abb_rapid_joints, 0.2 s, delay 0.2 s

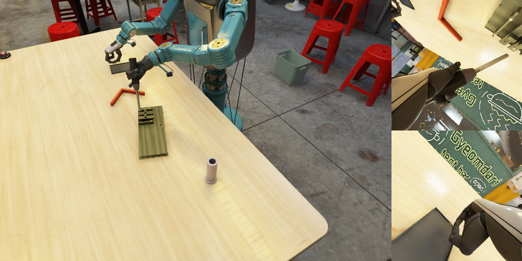R joints 29 25 -23 102 8 -72 31, 577 -246 28, 13 -4 -99, 99 -7 13, 0, tips 18 39 106, 19 51 108, 7 45 63. L joints 89 48 -102 116 -7 -67 -7, 628 241 216, 82 57 -1, -53 77 36, 0, tips 67 -95 78, 21 -31 72, 5 -29 61. Torso joints 255. Base. Camera 839 1181 833, -36 -61 -71, -87 50 1
T_ROB_R: MoveAbsJ [29.5,24.9,-23.0,102.1,7.6,-71.5,31.2], vmax, fine, tool0;
T_ROB_R: g_MoveTo 0.0;
T_ROB_R: Set_thumb [18.0,38.7,105.8];
T_ROB_R: Set_index [19.3,51.3,107.8];
T_ROB_R: Set_middle [6.7,44.6,63.2];
T_ROB_L: MoveAbsJ [89.4,48.4,-101.8,115.6,-6.8,-67.1,-6.7], vmax, fine, tool0;
T_ROB_L: g_MoveTo 0.0;
T_ROB_L: Set_thumb [67.3,-95.4,78.1];
T_ROB_L: Set_index [21.3,-31.4,71.7];
T_ROB_L: Set_middle [5.0,-29.3,61.3];
Set_torso [255.1];
Set_base [0.0,0.0,0.0];

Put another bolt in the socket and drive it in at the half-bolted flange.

T_ROB_R: MoveAbsJ [30.6,26.4,-28.3,106.2,4.8,-72.7,25.6], vmax, fine, tool0;
T_ROB_R: Set_thumb [18.9,42.8,103.6];
T_ROB_R: Set_index [19.7,48.3,106.5];
T_ROB_R: Set_middle [6.7,44.7,63.1];
T_ROB_L: MoveAbsJ [96.2,50.5,-100.2,116.3,7.7,-60.2,-11.7], vmax, fine, tool0;
T_ROB_L: Set_thumb [64.7,-95.6,79.9];
T_ROB_L: Set_index [21.1,-31.4,64.8];
T_ROB_L: Set_middle [5.3,-34.9,57.4];
Set_torso [256.3];
Set_base [0.1,0.0,0.0];
